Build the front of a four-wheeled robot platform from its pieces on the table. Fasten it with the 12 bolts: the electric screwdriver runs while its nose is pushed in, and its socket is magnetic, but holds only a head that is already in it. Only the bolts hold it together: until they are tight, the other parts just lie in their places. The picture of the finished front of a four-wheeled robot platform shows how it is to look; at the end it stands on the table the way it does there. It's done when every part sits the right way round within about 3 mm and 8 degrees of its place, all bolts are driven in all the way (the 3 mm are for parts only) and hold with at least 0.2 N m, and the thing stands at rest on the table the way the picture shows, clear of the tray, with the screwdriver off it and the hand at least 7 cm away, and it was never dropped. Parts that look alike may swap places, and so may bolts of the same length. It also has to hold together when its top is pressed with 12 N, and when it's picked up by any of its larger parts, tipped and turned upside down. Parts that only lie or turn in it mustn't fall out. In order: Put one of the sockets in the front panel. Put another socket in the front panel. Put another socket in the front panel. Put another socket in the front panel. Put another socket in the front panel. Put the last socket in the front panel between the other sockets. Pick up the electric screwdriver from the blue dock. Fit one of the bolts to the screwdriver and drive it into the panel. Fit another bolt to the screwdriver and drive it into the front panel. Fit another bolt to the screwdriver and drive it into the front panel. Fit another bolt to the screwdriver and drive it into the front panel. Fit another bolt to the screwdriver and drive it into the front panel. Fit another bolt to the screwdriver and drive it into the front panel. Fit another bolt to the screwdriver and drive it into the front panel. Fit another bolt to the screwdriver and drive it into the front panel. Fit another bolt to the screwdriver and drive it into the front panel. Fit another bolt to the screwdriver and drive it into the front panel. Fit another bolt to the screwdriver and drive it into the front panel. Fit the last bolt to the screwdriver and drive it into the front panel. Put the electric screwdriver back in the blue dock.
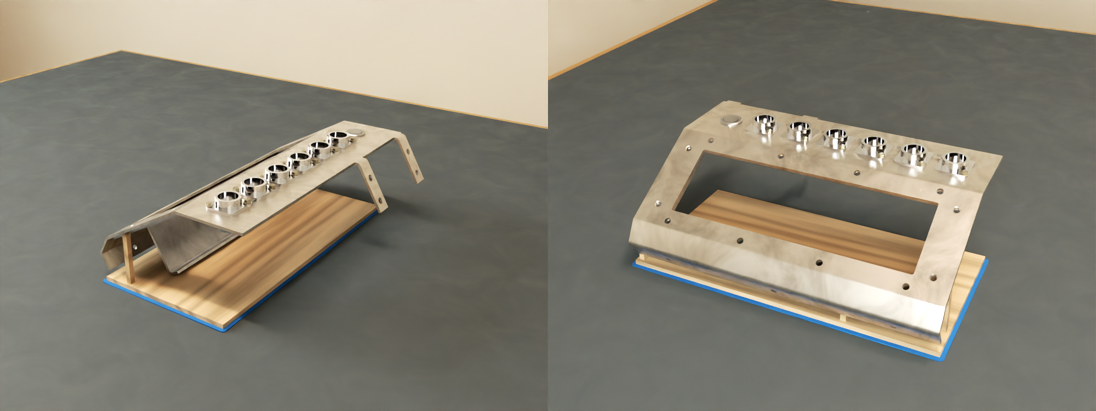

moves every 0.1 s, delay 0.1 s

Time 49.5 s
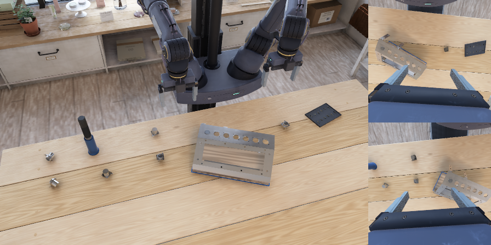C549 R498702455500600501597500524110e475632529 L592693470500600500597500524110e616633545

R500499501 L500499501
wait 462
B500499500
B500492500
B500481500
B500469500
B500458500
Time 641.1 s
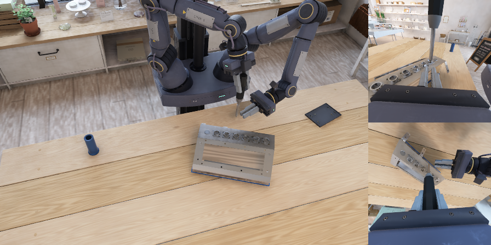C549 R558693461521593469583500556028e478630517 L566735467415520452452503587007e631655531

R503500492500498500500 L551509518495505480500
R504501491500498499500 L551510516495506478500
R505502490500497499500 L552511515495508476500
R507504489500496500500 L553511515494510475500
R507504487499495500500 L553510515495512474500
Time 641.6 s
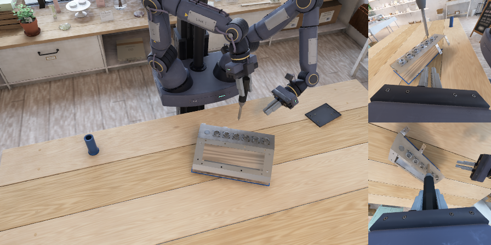C549 R560694456522593470580500559028e481630514 L593740475422546457466526590007e629647542

R507505488499495500500 L552511515496513473500
R505505489500496500500 L551510515496515472500
R504507491500496500500 L552509515497517473500
R503508492500497500500 L554509516498518473500
R502508495500498499500 L554509516500519474500
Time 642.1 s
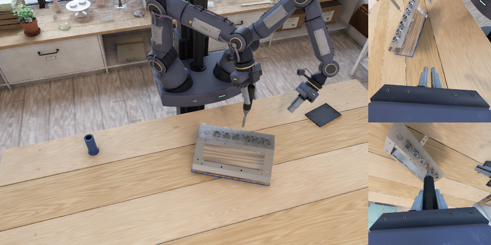C549 R564698449524593472575500566028e486632509 L623745482443576469507542590007e626644546

R502508497500498499500 L556510517501520474500
R500508499 L553511516502520477500
R499506500 L552512515504519479500
R499505500 L553513515505519480500
R499504501 L552513514505518482500
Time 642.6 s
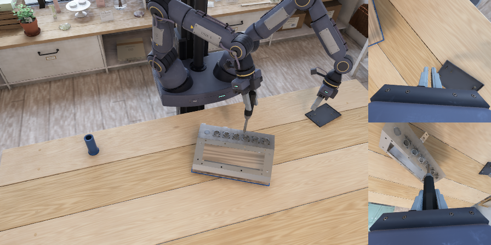C549 R565703447526593473573500568028e487633507 L652751490473595486555527579007e627646543

R498503501 L550514514505516485500
R498502501 L544515512505513488500
L537517509505511490500
L526518506503507493500
L516519504501504496500
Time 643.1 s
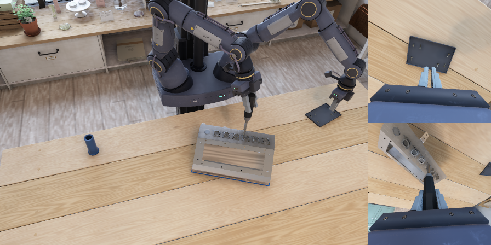C549 R565705447526593473573500568028e487634507 L678759496496600499579503562007e633653537

L508518503
L502515501
L499509500
hold
L499499501
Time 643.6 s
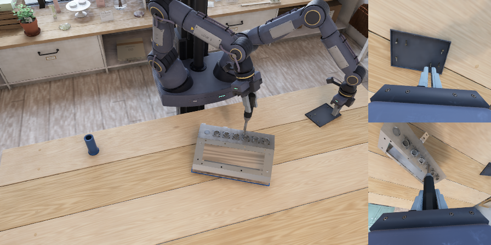C549 R565705447526593473573500568028e487634507 L683768497499600501581500559007e637659534

hold
hold
hold
hold
hold
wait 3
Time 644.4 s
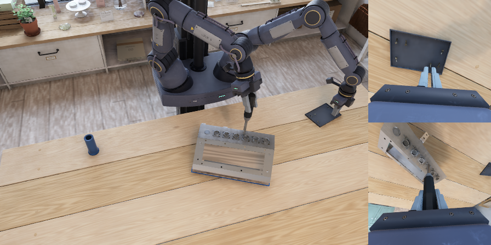C549 R565705447526593473573500568028e487634507 L683768497500600500581500559007e637659534

hold
hold
hold
hold
hold
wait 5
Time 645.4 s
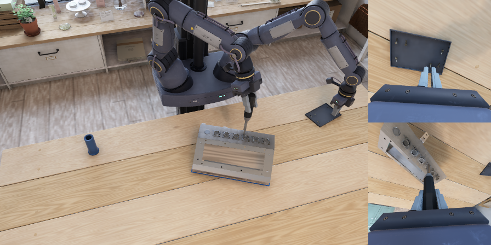C549 R565705447526593473573500568028e487634507 L683768497500600500581500559007e637659534

hold
hold
hold
hold
hold
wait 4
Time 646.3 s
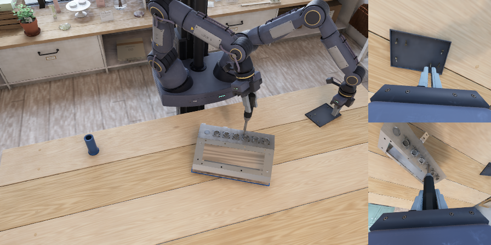C549 R565705447526593473573500568028e487634507 L683768497500600500581500559007e637659534

hold
hold
hold
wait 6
R498500501
R498501501
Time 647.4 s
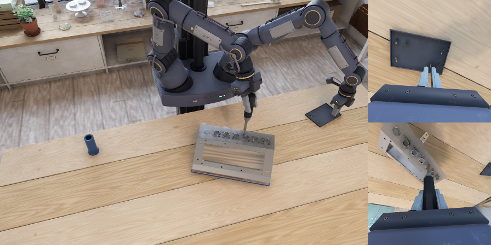C549 R565705447526593473573500568028e487634507 L683768497500600500581500559007e637659534

R498502500
R499502500
R499502501
R499502501
R498501501
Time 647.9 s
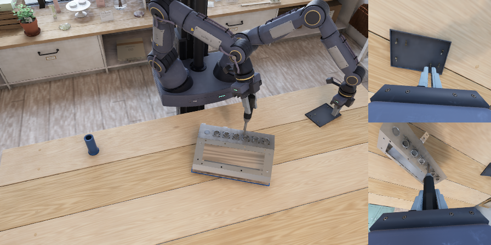C549 R565707447526593473573500568028e487634506 L683768497500600500581500559007e637659534

R498501501
hold
R498500501
R499500501
R499500501
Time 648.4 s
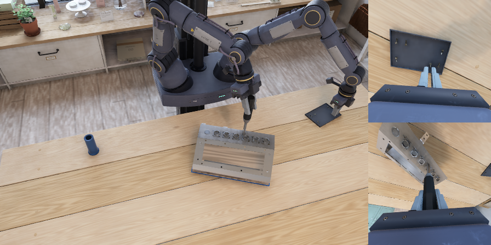C549 R565708447526593473573500568028e487634506 L683768497500600500581500559007e637659534

hold
R499499501
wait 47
R499502500 L499502501500502500500
R499504500 L499504501500503500500
R499505501 L499504501
R498505501 L499503501500502500500
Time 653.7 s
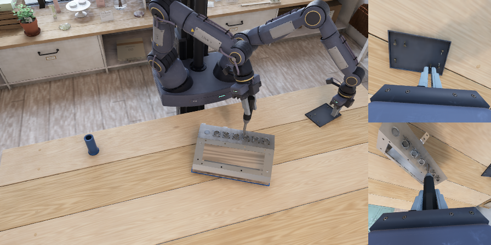C549 R565708447525593473573500568028e488634506 L683770497500600500582500557007e637659534

R498505501 L499503501
R499505500 L499503501
R499505500 L499502500
L499502500
L499501500
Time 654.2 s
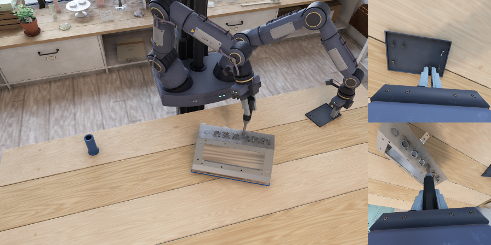C549 R565709447526593473573500568028e488634506 L683772498499600501583500555007e638660533

L499500501
hold
L499499501500500499493
hold
R498505501 L499499501500500500500
